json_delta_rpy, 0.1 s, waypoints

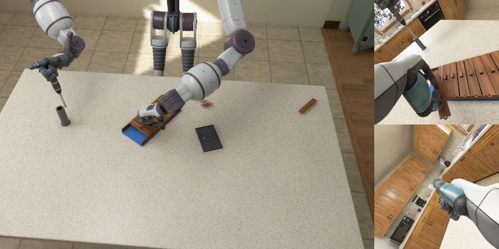R 698 -428 353, 92 40 0, 40 -92 0, 0, tips 71 123 96, 33 57 70, 7 45 70. L 682 -36 77, 0 -2 -100, 18 98 -2, 5, tips 24 -39 133, 27 -72 135, 9 -56 78. Base. Camera 1721 210 1376, -63 -4 -77, -8 100 1

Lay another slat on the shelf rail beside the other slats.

{"right": {"position": {"x": -0.1, "y": 0.2, "z": 1.1}, "rotation": {"roll": 0.3, "pitch": 0.0, "yaw": 0.1}, "thumb": {"thumb_x": -0.1, "thumb_y": 0.0, "thumb_z": 0.1}, "index": {"index_x": 0.2, "index_y": 1.6, "index_z": -1.0}, "middle": {"middle_x": 0.8, "middle_y": 2.8, "middle_z": -1.7}}, "left": {"position": {"x": 5.6, "y": -65.3, "z": -0.6}, "rotation": {"roll": 0.3, "pitch": 0.0, "yaw": -16.2}, "grip": 0.00, "thumb": {"thumb_x": 1.1, "thumb_y": -5.2, "thumb_z": -2.4}, "index": {"index_x": 0.9, "index_y": 5.2, "index_z": -2.3}, "middle": {"middle_x": 0.0, "middle_y": 0.3, "middle_z": 0.2}}}
